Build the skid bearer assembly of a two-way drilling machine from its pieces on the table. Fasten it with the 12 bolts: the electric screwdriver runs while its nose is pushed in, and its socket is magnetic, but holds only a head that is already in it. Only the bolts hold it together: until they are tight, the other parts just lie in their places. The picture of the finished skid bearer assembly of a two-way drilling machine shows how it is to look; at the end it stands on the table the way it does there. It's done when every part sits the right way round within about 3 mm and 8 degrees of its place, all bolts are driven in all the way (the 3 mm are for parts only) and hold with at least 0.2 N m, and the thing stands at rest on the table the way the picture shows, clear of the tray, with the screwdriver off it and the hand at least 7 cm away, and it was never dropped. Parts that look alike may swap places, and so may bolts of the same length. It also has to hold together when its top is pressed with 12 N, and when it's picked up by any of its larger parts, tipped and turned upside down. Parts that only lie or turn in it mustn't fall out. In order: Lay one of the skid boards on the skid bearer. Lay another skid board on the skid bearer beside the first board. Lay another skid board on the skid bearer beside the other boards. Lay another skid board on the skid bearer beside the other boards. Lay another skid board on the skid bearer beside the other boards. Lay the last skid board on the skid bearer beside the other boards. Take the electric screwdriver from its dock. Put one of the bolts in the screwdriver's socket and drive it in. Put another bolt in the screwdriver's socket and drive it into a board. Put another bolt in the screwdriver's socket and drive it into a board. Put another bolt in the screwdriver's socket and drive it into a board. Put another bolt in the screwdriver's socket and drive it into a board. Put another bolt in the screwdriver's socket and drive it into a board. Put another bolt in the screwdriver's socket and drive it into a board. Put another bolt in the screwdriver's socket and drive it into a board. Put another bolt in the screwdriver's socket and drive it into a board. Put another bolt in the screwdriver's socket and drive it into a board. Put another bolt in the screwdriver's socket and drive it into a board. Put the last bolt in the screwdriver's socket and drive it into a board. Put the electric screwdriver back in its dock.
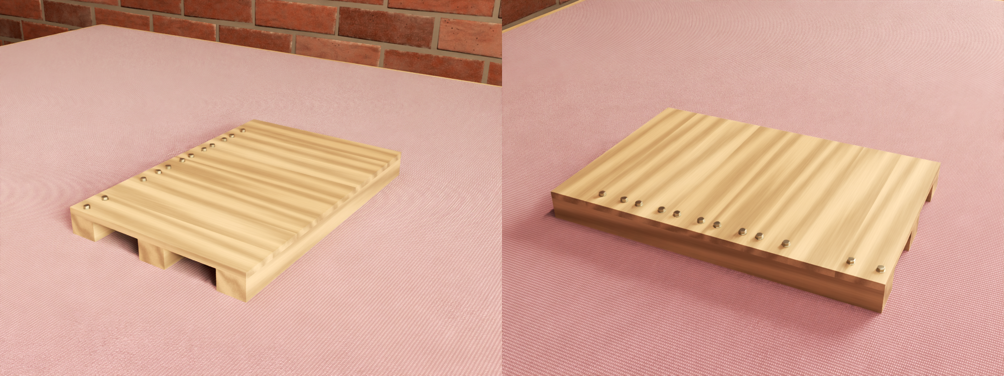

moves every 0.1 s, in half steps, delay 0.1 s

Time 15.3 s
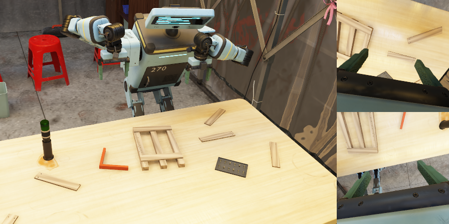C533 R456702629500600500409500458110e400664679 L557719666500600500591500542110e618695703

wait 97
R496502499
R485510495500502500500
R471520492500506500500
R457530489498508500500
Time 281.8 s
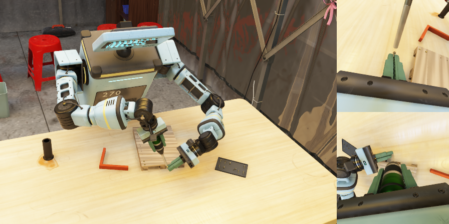C533 R513742554534593515416537461038e421710558 L525775560422550463458500591002e581746656

R503510503
R501506503 L500498500
R501504503
R501504503
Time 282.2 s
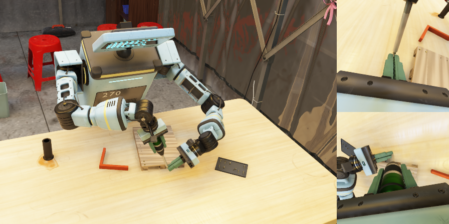C533 R514744555534593515416537461038e421710558 L525775560422550463458500591002e581746656

R501502503
hold
R501500503 L500498500
R502498501
R503500499
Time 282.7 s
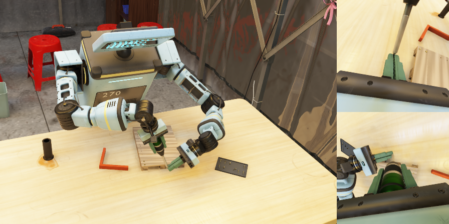C533 R514744555534593515416537461038e421710558 L525775560422551464458500591002e581746656

R502500496
hold
R498502499
R499502502489472495500
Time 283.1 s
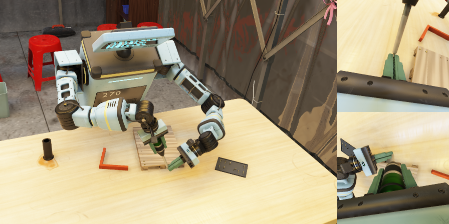C533 R514744555534593516416537461038e421710558 L525775560422550463458500591002e581746656

R501502503475434488500
R503502503466412487500e504500502
R501502503466406484500
R500502500466406484500
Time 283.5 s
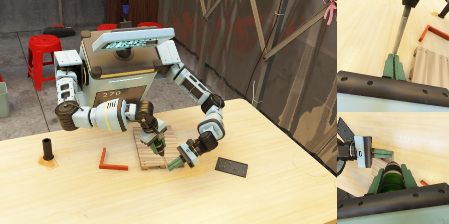C533 R515745555534593515450531420038e421711558 L525775560422551464458500591002e581746656

R500502500467408485500
R500500500476434491500e502496501
R501498503489472495500
hold
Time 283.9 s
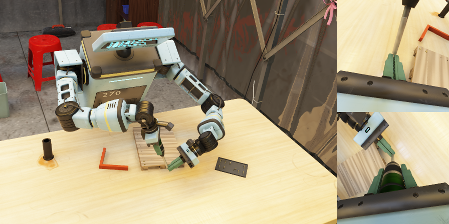C533 R515745555534593515503515401038e421711558 L525775560422551464458500591002e581746656

hold
R500500500
hold
hold
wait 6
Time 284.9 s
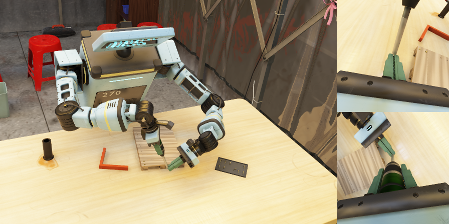C533 R514745555534593515504515401038e421712558 L525775560422550464458500591002e581746656

hold
hold
L500500500500500500515
hold
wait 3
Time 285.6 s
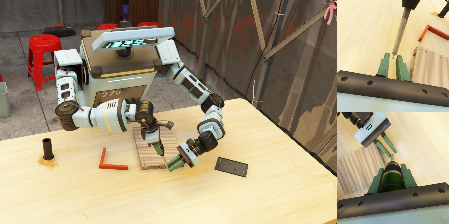C533 R514745555534593515504515401038e421712558 L525775560422550464458500591017e581746656

hold
R499496502 L502500501
R497490503499502502500 L510498502499500497500
R490486508502510505500 L522496506497504492500
R483488523504522511500 L540494510491512481500
R474492541506538516500 L558496513485522466500
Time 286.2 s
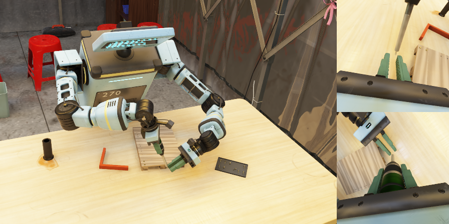C533 R513743557532594514498516401038e421710558 L528775561423553465460504592017e582744657

R467496562507554523500 L576500517478534452500
R463498575507566528500 L588506519474546442500
R462502582506572529500e510472502 L595508518474554437500
R462506582504576529500 L595508518478560437493
